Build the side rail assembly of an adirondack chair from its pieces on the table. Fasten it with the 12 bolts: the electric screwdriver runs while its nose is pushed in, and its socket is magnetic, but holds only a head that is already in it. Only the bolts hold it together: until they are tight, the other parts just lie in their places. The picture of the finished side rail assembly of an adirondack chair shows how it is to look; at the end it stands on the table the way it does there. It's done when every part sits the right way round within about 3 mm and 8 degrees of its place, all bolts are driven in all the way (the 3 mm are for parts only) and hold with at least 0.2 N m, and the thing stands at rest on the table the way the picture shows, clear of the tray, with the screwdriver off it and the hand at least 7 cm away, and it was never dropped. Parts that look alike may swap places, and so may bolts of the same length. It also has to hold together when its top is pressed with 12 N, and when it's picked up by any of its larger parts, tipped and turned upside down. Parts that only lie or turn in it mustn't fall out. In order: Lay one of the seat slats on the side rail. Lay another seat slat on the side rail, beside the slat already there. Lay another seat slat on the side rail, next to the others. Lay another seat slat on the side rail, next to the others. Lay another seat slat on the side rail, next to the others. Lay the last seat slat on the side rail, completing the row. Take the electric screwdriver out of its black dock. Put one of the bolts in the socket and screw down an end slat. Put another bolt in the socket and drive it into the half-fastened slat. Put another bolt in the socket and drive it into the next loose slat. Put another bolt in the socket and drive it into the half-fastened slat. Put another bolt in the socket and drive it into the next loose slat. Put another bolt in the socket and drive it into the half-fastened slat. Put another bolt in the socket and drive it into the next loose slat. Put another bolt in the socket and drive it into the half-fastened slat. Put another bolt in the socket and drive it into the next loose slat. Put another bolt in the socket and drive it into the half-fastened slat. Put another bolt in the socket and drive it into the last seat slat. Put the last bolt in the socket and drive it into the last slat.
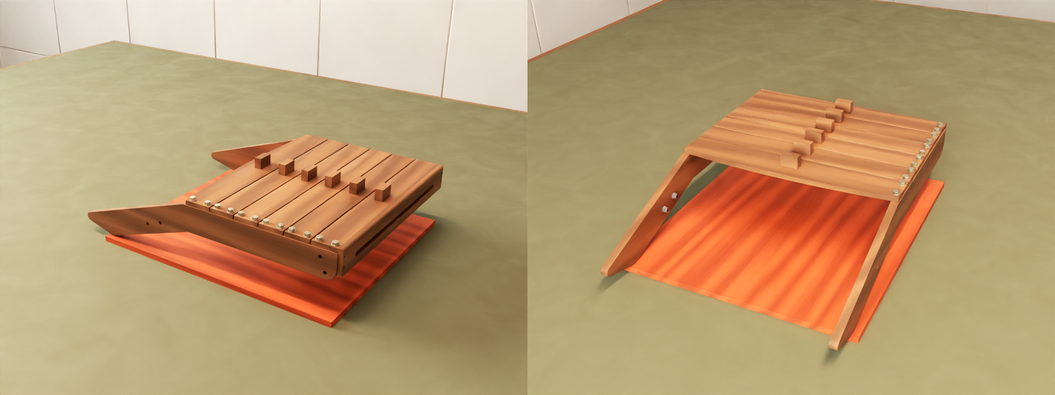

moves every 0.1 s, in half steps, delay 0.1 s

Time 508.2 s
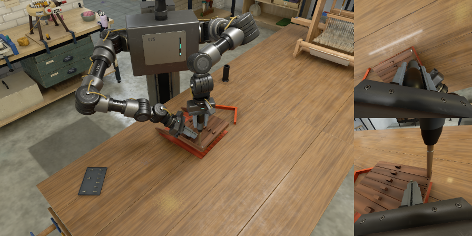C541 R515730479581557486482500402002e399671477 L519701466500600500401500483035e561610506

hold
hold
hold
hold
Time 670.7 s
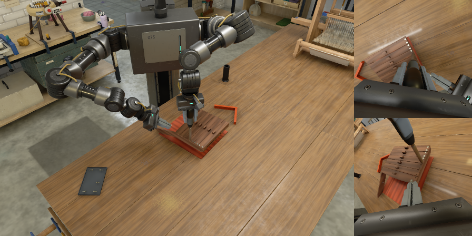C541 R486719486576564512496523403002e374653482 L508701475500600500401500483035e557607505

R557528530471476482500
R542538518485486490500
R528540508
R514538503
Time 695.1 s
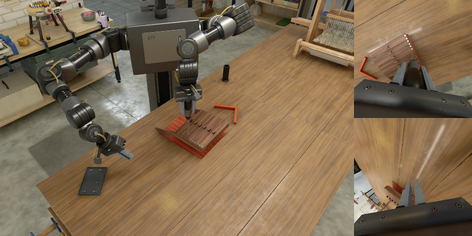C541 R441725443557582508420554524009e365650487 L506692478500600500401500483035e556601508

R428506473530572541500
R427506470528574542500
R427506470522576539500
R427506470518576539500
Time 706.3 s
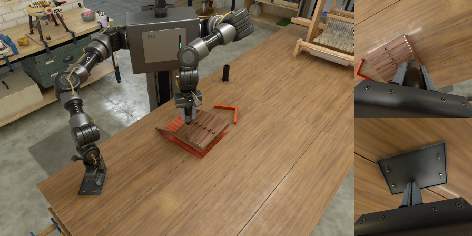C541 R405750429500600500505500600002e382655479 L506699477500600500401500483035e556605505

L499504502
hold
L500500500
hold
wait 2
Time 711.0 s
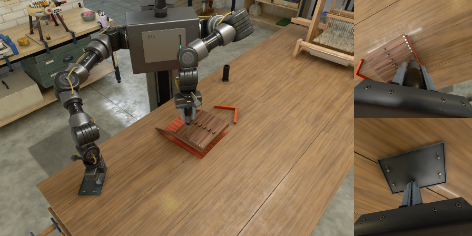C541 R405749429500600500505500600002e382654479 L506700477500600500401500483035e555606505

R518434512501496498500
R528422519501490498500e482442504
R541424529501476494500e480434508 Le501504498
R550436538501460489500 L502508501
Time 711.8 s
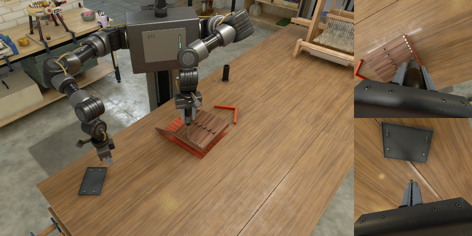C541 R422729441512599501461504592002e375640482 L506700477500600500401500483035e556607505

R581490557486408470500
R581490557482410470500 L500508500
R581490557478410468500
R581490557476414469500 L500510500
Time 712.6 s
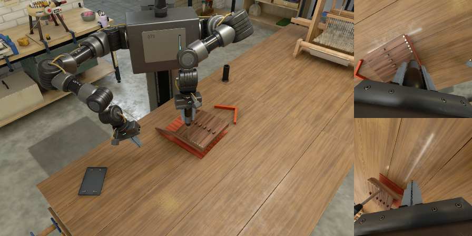C541 R453724463546589507411546495002e368643485 L506701477501600500401501483035e555607505

R576490556457424466500 L500508500
R577486555453426464500 L500508500
R576492556451428465500
R577488555446428465500
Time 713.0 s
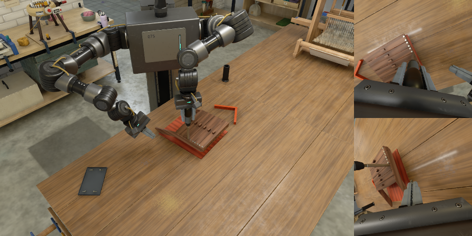C541 R465722472558581509434553447002e369645484 L506701477500600500401500483035e555607505

R577488555443432463500 L500508500
R579488556441434462500
R577488552442440465500
R576494549443446467500
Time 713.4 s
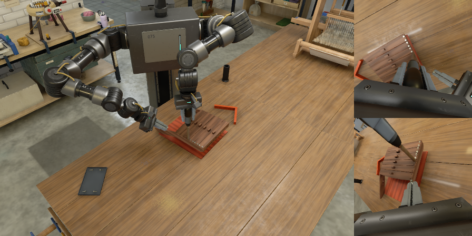C541 R480720483572569511480536409002e371651483 L506701477501600500401501483035e555607505

R570506539453458473500
R562522533466470479500
R548534521480482487500 L500508500
R536542513489492494500
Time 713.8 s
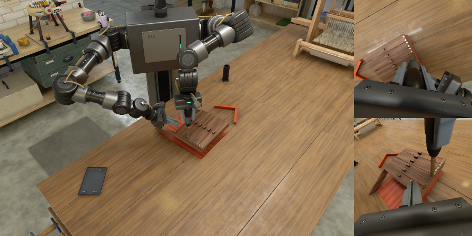C541 R495721492580558514515503401002e379660481 L506701477501600500401501483035e555607505

R520540504e524526497
R511532501
R503524499
R500518500
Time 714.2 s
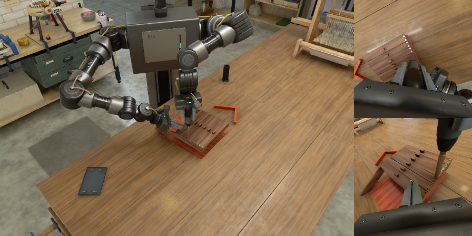C541 R499728493581557514517500401002e384666481 L506701477500600500402500482035e555607505

hold
R501504498
L500504500
L500500500
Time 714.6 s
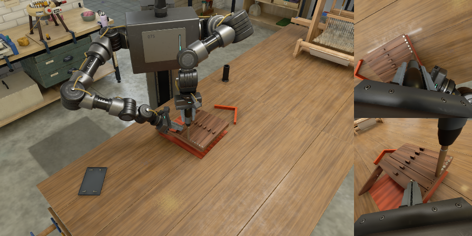C541 R499730493581557514516500401002e384667481 L506701477501600500401501483035e555607505

L500498500
L500498500
hold
hold
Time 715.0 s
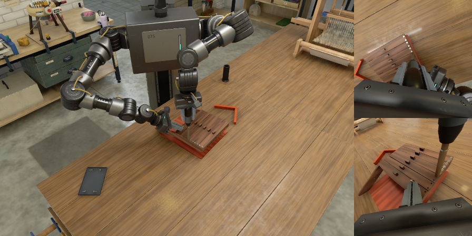C541 R499730493581557514516501401002e384667481 L506701477500600500401500483035e555606505

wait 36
L500498500
L500496500
L500492500
L499488502
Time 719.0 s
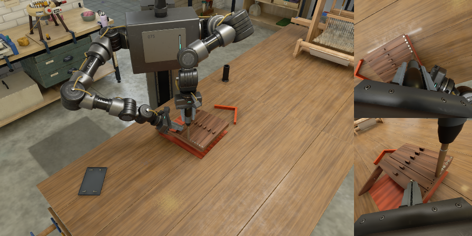C541 R499730493581557514516501401002e384667481 L506701477500600500401500483035e555606505

L499484502
L499482502
R500498500
R500494500 L501492498
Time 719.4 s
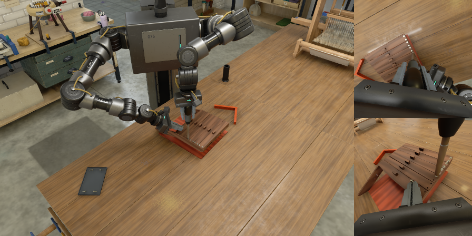C541 R499730493581557514516500401002e384667481 L506698477500600500401500483035e556605506

R500486491 L500490500
R499480481499500497500 L498480499
R498474465500500491500 L496464498
R497472455503498486500 L492450494
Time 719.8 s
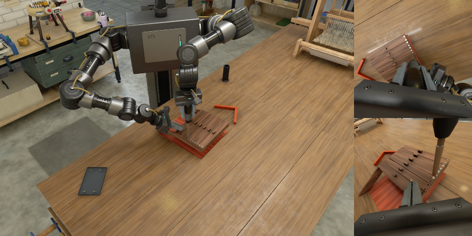C541 R499728490581557514516500401002e384666481 L506696477500600500401500483035e556604506

R498470440505500478500 L488440484
R497470428506500467500 L481436476
R497476424506500458500 L475444471
R497480424507500454500 L470456466
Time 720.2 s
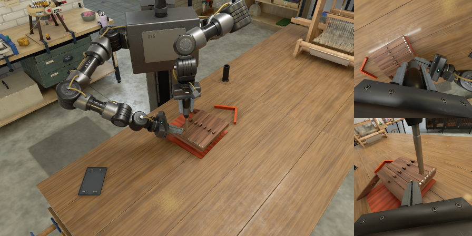C541 R499722479589542516517501401002e380667482 L503685473500600500401500483035e553598509

R497486433507502456500 L473474465
R496490444507502461500 L476488469
R498494461505500469500 L483498477
R498496474502500479500 L488502484
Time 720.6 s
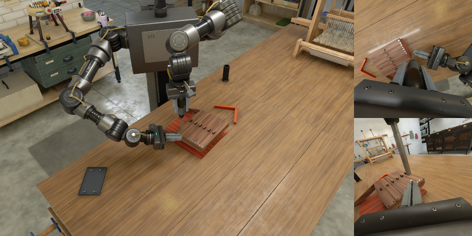C541 R498719466597516517517501401002e379678486 L498680467500600500401500483035e544596509

R500498487501500489500
R500498496500502496500 L496500498
L499498502
hold
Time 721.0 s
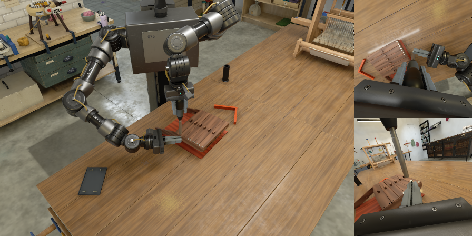C541 R498719464598508517517500401002e381683488 L497681466500600500401500483035e541597508

hold
R500500500
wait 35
L500498500
L501502494
L503508490
L503510490
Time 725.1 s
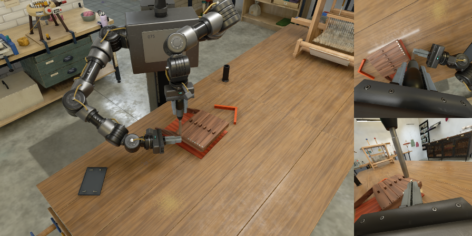C541 R498719464598508516517500401002e381683488 L497681465500600500401500483035e541598508

L502508492
L502506496
L500506500
L499508502
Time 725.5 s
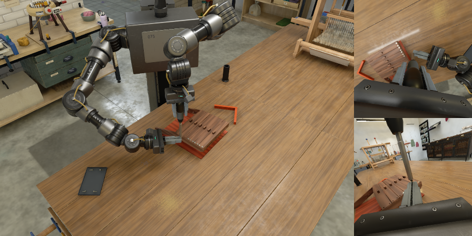C541 R498719464598508516517500401002e381683488 L497683464500600500401500483035e541599507

L500508500
L500510500
R500494500 L500510500
hold
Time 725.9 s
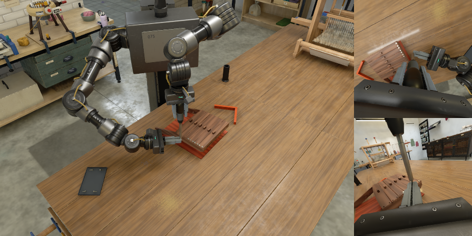C541 R497720464598509516516500401002e381683488 L497684463500600500401500483035e541600507

L500508500
L502508501
hold
L502506501
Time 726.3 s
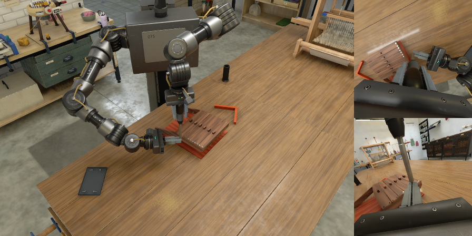C541 R497720464598509516516500401001e380682488 L497685463500600500401500483035e541600507

hold
hold
hold
hold
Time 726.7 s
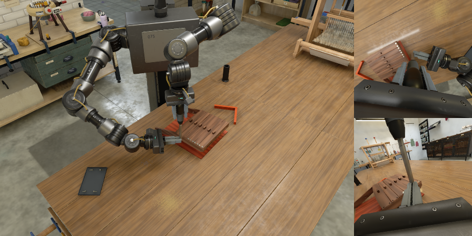C541 R497719464598509516516500401002e380682488 L497685463500600500401500483035e541601507

hold
L502500501
L502496501
hold
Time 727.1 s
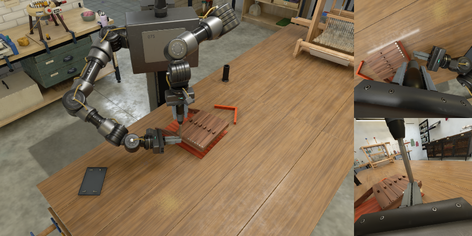C541 R497719464598509516516500401002e380683488 L497685463500600500401500483035e541601507

L499496502
hold
hold
L500500500
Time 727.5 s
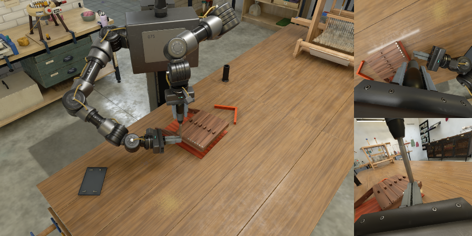C541 R498719464598508517517500401002e380683488 L497685464500600500401500483035e541600507

hold
hold
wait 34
R500500500500500500515
R500500500500500500508
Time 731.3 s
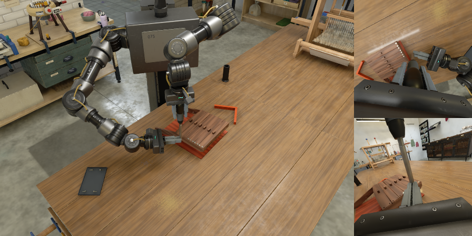C541 R497719464598508516516500401002e380683488 L497685463500600500401500483035e541600507

hold
hold
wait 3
R496500500
R488498501
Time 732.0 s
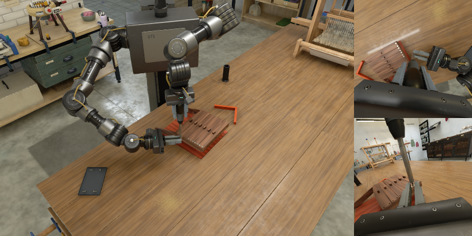C541 R497719464598508516516500401009e381683488 L497685463500600500401500483035e541600507

R479498498502500501500 L501498503
R469498495505500503503 L502500505
R458500494515502510503 L506504514
R447500492526504516503 L509508525
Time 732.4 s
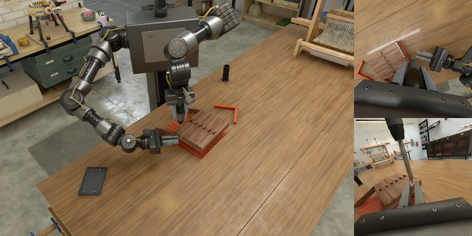C541 R493719463598509516516503401011e378682488 L497685464500600500401500483035e541600507

R441502491539508525496 L514514542e537494504
R438504489548512533500 L517518554
R434506488558516540500 L520520560
R434510488567520545500e463444501 L518520560
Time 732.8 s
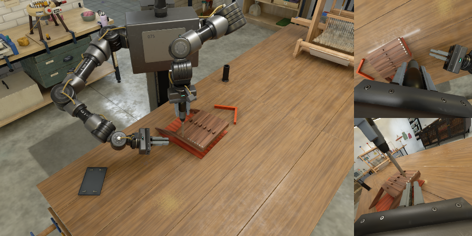C541 R482720461596522515507531405007e370676490 L500688472500600500401500483035e547600507

R433510485570526546500 L514516546
R433510485569530548500 L510512532
R432510484565536548500 L507504517
R432510487563540547500
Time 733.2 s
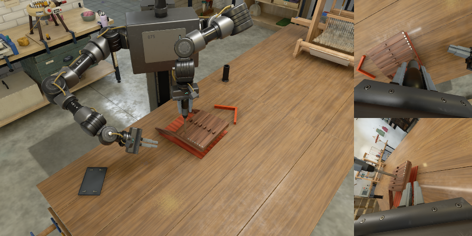C541 R470721458590542514481565426007e363666490 L503691479500600500401500483035e554601508

R430510488561544546500
R430508488560548545500
R428508487555552545500
R432508487551554545500
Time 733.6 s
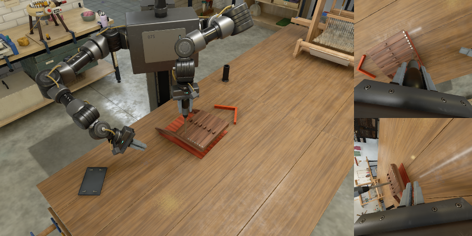C541 R455724455576564511440575473007e359659491 L503692480500600500401500483035e555601508

R432508487549558544500
R430508488547562543500
R427508488543566543500e503466495
R428506487538568543500
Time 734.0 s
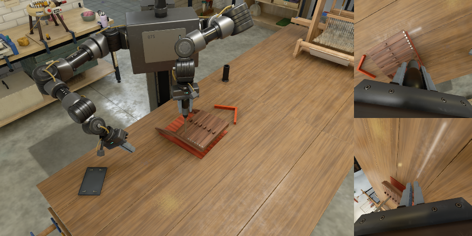C541 R442725453558581508420555523007e359653491 L503692480500600500401500483035e555601508

R428506487534570543500
R428508487530572541500
R426506486526576541500
R425506487521578541500
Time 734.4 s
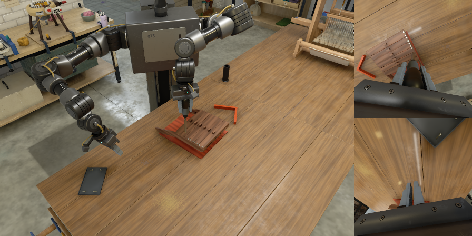C541 R429726451540591505428528564007e360648490 L503692480500600500401500483035e555601507

R428506487515578540500e514476491
R431506488512576538500e520460488 Le498500504
R439512488507570533500e523460487
R447518490503562529500
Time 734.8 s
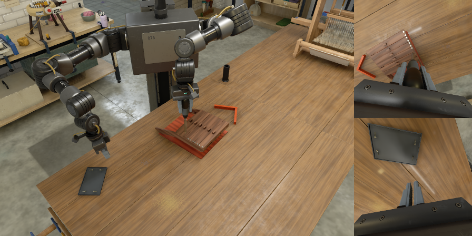C541 R414728448515599501471503596007e362644489 L503692480500600500401500483035e555602508

R456538493501548523500
R469544495500534516500
R481548497502520510500
R491546500500510504500
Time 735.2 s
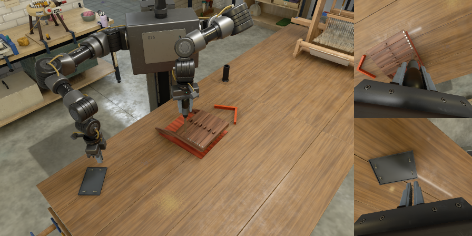C541 R406735446501600500501500600007e365642486 L503692480500600500401500483035e555601508

R500534500
R502524501
R500512500
R499506502
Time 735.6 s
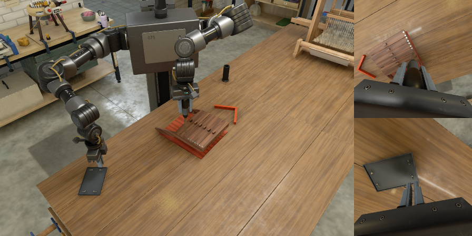C541 R405741446500600500504500600007e367647486 L503692480500600500401500483035e555601508

hold
hold
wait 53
R500500500 L500500500
R500506500 L500502500
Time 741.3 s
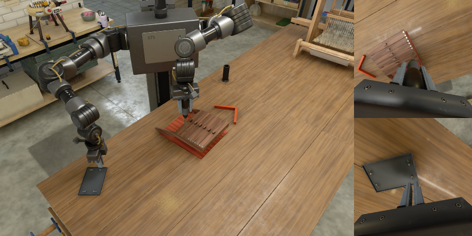C541 R405741446500600500504500600007e366647486 L503692480500600500401500483035e555601508

R503514499 L501508498
R503524499 L499514497
R504530497500498500500 L500518496
R501530498 L500516496
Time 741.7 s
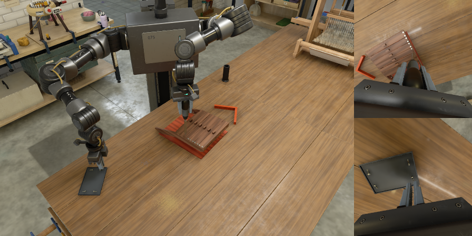C541 R406744446500600500503500600007e367649485 L503694480500600500401500483035e554602507

R500526500 L501512498
R499520502 L500510500
R501514503 L502508501
R500508500 L500506500
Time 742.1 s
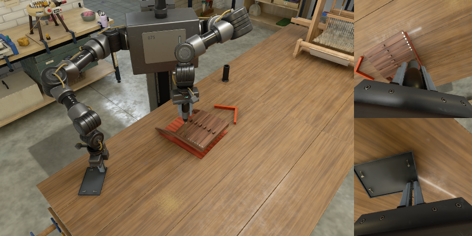C541 R406749446500600500503500600007e368652485 L503697479500600500401500483035e554604506

R500504500 L500504500
L500504500
hold
hold
